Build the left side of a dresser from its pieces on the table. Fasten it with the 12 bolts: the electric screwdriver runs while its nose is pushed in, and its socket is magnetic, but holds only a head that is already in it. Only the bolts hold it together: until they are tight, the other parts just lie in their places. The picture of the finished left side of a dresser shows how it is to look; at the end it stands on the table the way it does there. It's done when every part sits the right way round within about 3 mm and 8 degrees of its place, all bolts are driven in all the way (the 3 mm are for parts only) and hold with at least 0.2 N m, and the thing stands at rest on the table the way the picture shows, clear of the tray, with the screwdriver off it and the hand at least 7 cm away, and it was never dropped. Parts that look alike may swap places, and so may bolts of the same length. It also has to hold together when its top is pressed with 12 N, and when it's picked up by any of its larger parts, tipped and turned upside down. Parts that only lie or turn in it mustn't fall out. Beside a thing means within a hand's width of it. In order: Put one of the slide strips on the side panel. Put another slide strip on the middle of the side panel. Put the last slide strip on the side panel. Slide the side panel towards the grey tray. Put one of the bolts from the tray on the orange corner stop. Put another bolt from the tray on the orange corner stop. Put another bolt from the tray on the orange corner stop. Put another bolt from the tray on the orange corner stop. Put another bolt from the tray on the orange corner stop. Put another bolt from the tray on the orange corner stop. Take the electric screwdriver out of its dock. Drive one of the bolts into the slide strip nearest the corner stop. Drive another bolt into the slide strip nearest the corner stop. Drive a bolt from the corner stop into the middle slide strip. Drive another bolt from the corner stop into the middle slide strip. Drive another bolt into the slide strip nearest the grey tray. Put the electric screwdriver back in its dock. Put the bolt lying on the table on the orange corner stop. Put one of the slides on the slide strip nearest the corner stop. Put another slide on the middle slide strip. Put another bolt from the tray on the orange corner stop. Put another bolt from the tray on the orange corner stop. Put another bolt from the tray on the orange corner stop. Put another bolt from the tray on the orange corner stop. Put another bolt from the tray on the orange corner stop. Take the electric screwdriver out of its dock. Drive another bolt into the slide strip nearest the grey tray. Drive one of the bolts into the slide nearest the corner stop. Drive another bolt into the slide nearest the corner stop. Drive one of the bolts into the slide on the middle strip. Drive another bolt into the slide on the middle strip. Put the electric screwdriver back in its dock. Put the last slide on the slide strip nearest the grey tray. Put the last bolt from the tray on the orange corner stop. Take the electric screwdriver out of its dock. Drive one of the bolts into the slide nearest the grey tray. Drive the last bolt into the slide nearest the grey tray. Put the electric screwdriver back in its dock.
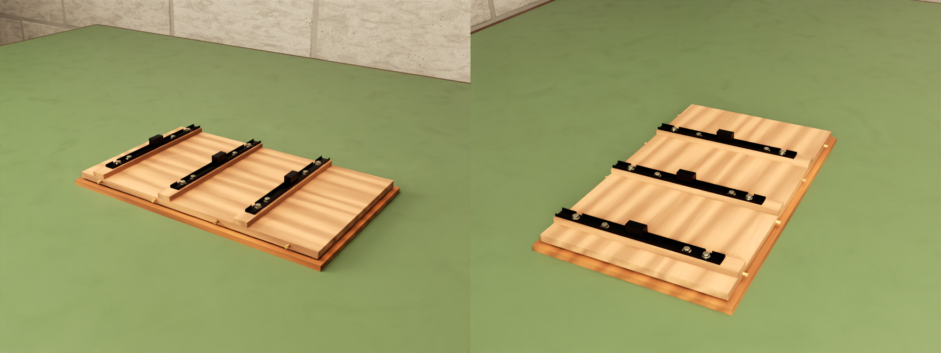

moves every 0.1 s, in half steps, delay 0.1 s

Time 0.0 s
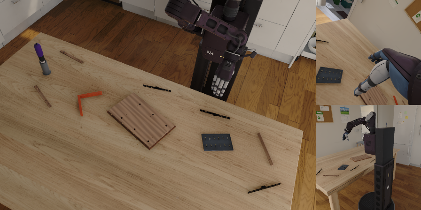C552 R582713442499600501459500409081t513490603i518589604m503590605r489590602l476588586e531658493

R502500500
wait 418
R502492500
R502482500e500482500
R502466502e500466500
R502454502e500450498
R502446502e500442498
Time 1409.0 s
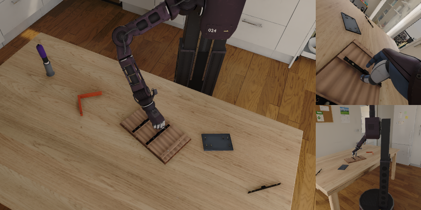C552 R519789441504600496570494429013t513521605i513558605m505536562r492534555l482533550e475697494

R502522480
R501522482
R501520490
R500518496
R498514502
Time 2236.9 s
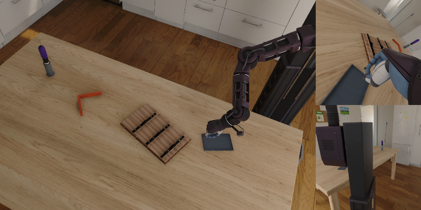C552 R581786425500600501400500492000t515534590i516544592m506537553r492536547l482535543e617715489

B490480500
B495490500
B499495500
B499494500
Rt501504499 B498488500
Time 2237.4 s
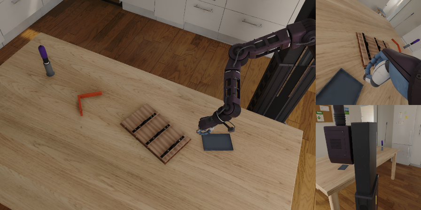C552 R574786429500600501400500492000t515534590i516544592m506537553r492536547l482535543e608715493

B496482500
B494477500
Rt501503499i501495497 B493473500
Rm500500501r500500501l500500501 B493468500
B492463500
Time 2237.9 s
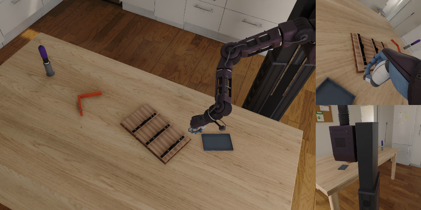C552 R562787431501600501400501492000t515534591i516544592m506537553r492536547l482535543e599715495

Ri501494496 B491460500
Rt500504498 B490457500
Rm500500499r500500499l501500499 B489453500
B489449500
B488446500
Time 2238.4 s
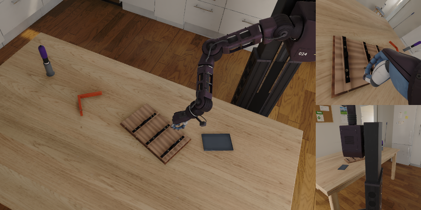C552 R540786436501600501400501492000t515534591i516544592m506537554r492536548l482535543e578715500

B487443500
B487442500
B486439500
B486438500
B486436500
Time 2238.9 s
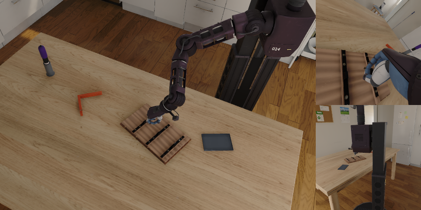C552 R510787443501600501400501492000t515534591i516544592m506537553r492536547l482535543e548715506

B486435500
B485435500
B485435500
B485435500
B485435500
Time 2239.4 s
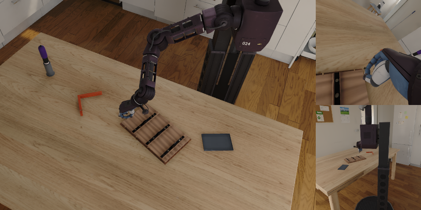C552 R476787450501600501400501492000t515534591i516544592m506537553r492536547l482535543e514715514

B485436500
B486437500
B487439500
B487442500
B487444500
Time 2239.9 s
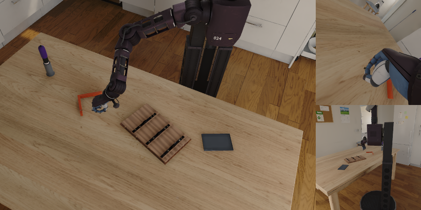C552 R443787457501600501400501492000t515534591i516544592m506537553r492536547l482535543e481715521

B488446500
B489449500
B489454500
B490457500
B491461500
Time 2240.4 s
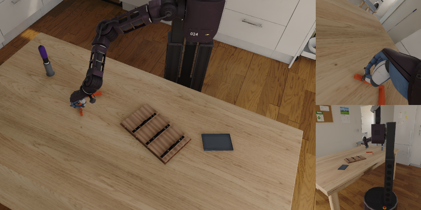C552 R416787463501600501400501492000t515534591i516544592m506537553r492536547l482535543e454715527

B492464500
B493468500
B494473500
B495478500
Rt500503498 B496483500
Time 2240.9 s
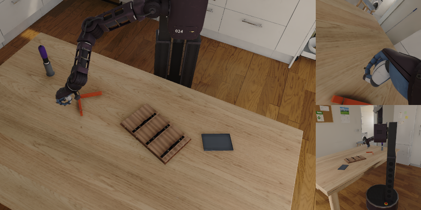C552 R399787467501600501400501492000t515534591i516544592m506537553r492536547l482535543e436715531

B497487500
B498492500
hold
hold
hold
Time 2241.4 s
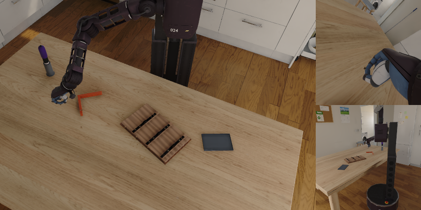C552 R395787468501600501400501492000t515534591i516544592m506537553r492536547l482535543e430715532

hold
Ri501494496
Rt500504499
hold
R502498500
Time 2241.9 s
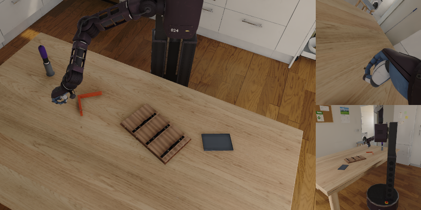C552 R395787468501600501400501492000t515534591i516544592m506537553r492536547l482535543e430715532

hold
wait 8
R506500502500490500500
R510502505500478500500
R516502507500462500500
R521504510500452500500
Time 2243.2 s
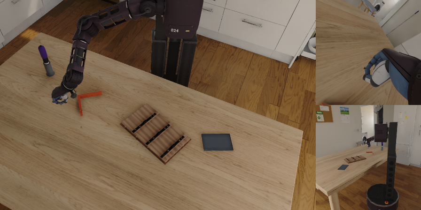C552 R395787468500600501401501485000t515534591i516544592m506537553r492536547l482535543e429714533

R525504512500442500500
R527504512500438500500
R527504512500436500500i501494495
R529504512500436500500
R529506512500434498500
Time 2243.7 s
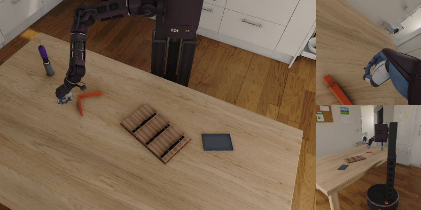C552 R401788471499600501418500442000t515534591i516544592m506537553r492536547l482535543e426703538

R529504510500436498500
R527504510500436498500
R529504510500436500500
R529506512500436500500
R527506512498438500500
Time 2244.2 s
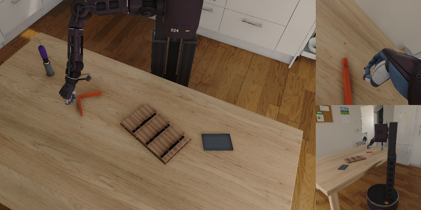C552 R408790473499600501460501408000t515534591i516544592m506537553r492536547l482535543e424695538

R525504512498440500500
R525504512500442498500
R525502510500446498500
R521504510502454500500
R515512509500464500500
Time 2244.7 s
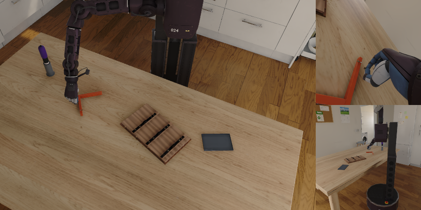C552 R413791476499600500509500400000t515534591i516544592m506537553r492536547l482535543e425696537

R512522507500476500500
R508528505500488500500
R504526500
R502516500500498500500
hold
